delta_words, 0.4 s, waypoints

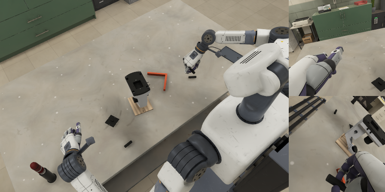R 209 1002 874, 2 100 8, -84 6 -54, 3, tips 18 33 106, 18 58 108, 6 44 64, -10 42 58, -22 41 52. L -316 892 410, 19 87 45, 73 18 -66, 0, tips 64 -95 80, 23 -81 105, 5 -84 111, -13 -79 106, -32 -69 91. Base. Camera 1165, -5 81 58, 100 6 0

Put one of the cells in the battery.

R left 155 up 53 near 56 tipaway 2 cw 6 tipleft 2 close 3t500503498i501497499m500500500r500499501l500500500 L right 0 tipaway 0t501501500m500500500r499500500l500500500
